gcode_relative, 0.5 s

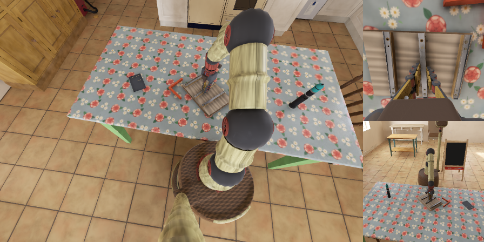R 564 -184 800, 0 0 -100, 93 36 0, 16. Base. Camera 34 170 1623, 38 -13 -91, -31 -95 0

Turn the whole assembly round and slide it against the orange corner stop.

G91 G1 X0.0 Y0.0 Z0.0 A0.0 B0.0 C0.0 S0.7
